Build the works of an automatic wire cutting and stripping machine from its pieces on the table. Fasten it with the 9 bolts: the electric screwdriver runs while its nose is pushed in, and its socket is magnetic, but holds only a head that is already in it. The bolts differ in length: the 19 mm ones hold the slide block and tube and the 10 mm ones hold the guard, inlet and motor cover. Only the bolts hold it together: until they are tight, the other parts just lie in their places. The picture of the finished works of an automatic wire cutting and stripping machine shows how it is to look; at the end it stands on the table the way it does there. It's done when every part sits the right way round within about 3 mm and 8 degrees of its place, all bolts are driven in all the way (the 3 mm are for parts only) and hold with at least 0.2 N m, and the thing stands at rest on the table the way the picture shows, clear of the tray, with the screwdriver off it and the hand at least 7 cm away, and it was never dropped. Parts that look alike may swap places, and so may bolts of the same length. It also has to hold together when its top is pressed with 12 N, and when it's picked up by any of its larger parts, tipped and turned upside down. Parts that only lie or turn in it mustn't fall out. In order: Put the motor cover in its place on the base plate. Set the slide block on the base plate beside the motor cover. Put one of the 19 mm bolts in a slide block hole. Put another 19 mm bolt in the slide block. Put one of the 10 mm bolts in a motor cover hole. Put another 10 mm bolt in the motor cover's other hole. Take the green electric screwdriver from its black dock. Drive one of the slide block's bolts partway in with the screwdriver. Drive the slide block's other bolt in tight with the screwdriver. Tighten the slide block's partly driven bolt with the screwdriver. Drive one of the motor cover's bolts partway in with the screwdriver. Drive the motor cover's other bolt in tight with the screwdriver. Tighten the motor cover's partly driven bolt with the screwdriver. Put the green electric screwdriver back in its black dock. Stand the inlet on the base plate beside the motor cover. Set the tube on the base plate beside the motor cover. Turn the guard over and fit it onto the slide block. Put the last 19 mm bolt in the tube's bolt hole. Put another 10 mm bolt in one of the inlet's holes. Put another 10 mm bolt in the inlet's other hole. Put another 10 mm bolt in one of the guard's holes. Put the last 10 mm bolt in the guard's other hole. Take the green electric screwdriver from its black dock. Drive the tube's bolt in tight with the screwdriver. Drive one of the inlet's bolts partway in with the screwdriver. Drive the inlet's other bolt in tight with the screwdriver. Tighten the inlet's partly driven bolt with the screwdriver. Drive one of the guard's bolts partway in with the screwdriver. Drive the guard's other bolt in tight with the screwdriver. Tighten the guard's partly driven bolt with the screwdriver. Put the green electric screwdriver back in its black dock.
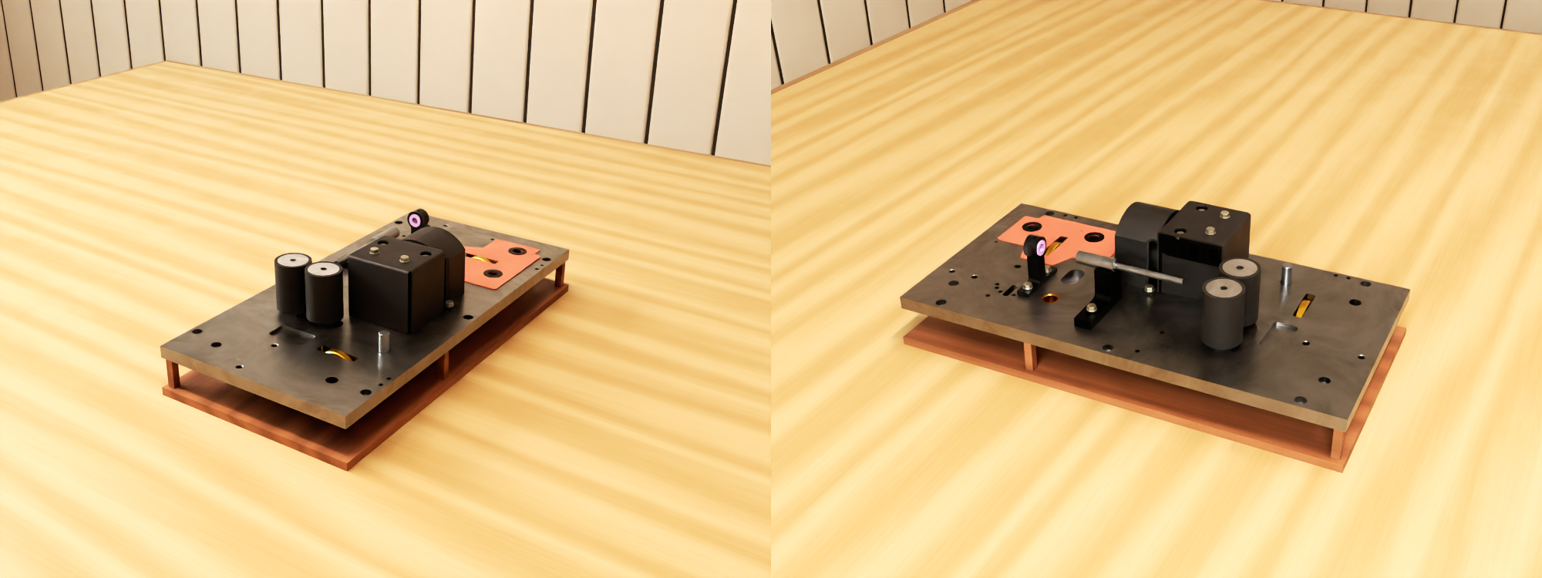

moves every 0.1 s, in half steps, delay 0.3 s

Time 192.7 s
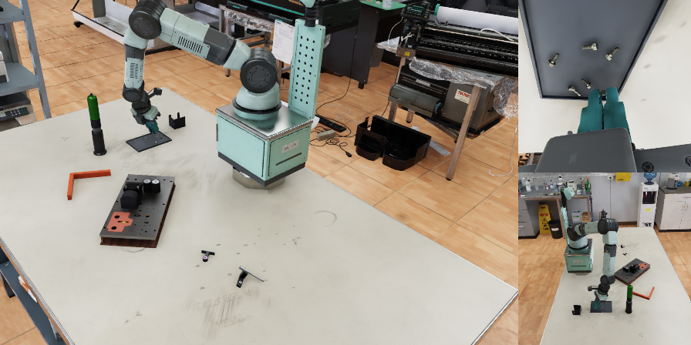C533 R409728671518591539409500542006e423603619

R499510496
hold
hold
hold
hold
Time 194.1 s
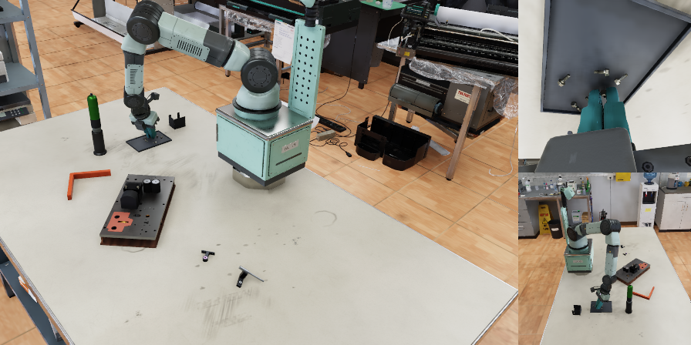C533 R407732667513591540405500531006e422605614

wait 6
R500500500500500500514
R500500500500500500504
hold
hold
hold
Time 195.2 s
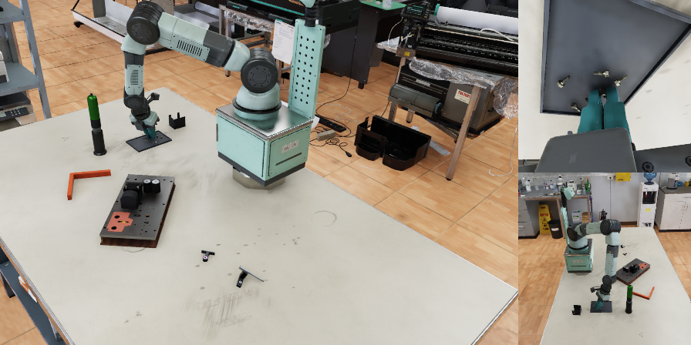C533 R407732667513591540405500531006e422606615

hold
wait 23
R500498500500500500505
R500496500
R500492500503500499500
R500488500509500497500
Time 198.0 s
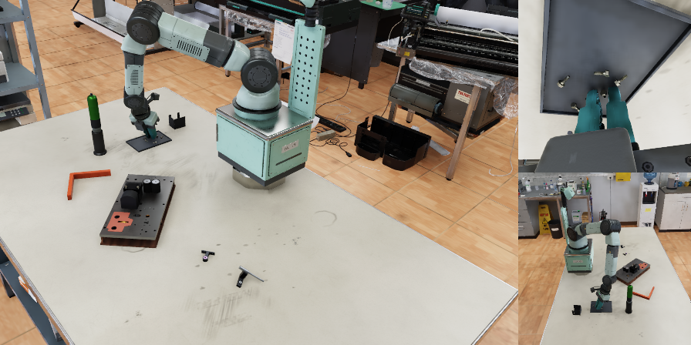C533 R407732667513591540405500531010e422606615

R499486497516500495505
R499484496528498492500
R499484496537500489504
R497484495547500485500
R497484495549500484503
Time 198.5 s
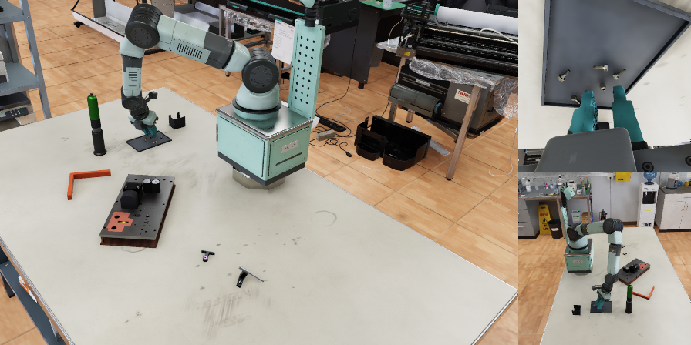C533 R407729667516586548405500531020e422606609

R496486492544500487500
R496488492535500488500
R499492496523500493500
R499496496516500497500
hold
